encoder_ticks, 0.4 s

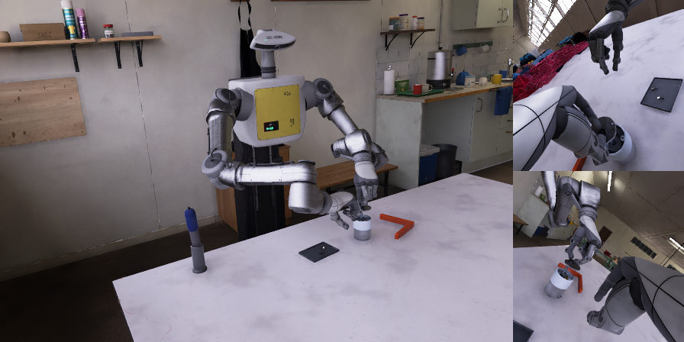R joints 52 35 -36 68 115 -73 -72, 694 -94 895, -4 46 -89, -7 88 46, 9, tips 16 33 134, 16 68 135, 7 47 80, -11 43 71. L joints 32 26 -44 119 20 -85 42, 590 51 884, 3 -6 -100, -92 38 -5, 2, tips 17 -37 123, 19 -63 124, 7 -48 68, -11 -46 60. Torso joints 727. Base. Camera 1585 -843 1427, -86 42 -29, 46 89 -7
2641,2442,1644,2824,3359,1223,1233,9,16,33,134,16,68,135,7,47,80,-11,43,71,2414,2340,1551,3403,2276,1078,2526,2,17,-37,123,19,-63,124,7,-48,68,-11,-46,60,727,0,0,2048

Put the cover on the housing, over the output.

2641,2442,1644,2824,3359,1223,1233,9,16,33,134,16,68,135,7,47,80,-11,44,70,2417,2345,1555,3397,2305,1091,2507,0,17,-46,119,20,-54,119,7,-48,68,-11,-46,61,727,0,0,2048
